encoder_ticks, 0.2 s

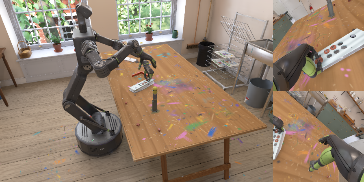R joints 52 82 -37 118 -107 75 -146, 444 -377 321, 0 0 -100, 100 0 0, 96, tips 15 -12 123, 21 106 124, 4 106 125, -13 107 122, -28 104 102. L joints 62 0 -82 41 98 -46 -38, 541 -101 37, -16 -9 -98, -40 92 -3, 6, tips 18 -31 107, 18 -60 109, 6 -45 63, -10 -43 56, -22 -42 51. Torso joints 459. Base. Camera 28 -1654 980, 21 81 -55, 96 -27 -3
2642,2984,1628,3395,826,2901,389,96,15,-12,123,21,106,124,4,106,125,-13,107,122,-28,104,102,2758,2044,1111,2511,3167,1530,1619,6,18,-31,107,18,-60,109,6,-45,63,-10,-43,56,-22,-42,51,459,0,0,2048

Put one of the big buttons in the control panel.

2643,2984,1628,3395,826,2901,389,96,15,-12,123,21,106,124,4,106,125,-13,107,122,-28,104,102,2757,2041,1113,2504,3169,1530,1613,0,18,-42,101,20,-48,102,6,-44,63,-10,-43,56,-21,-42,51,459,0,0,2048
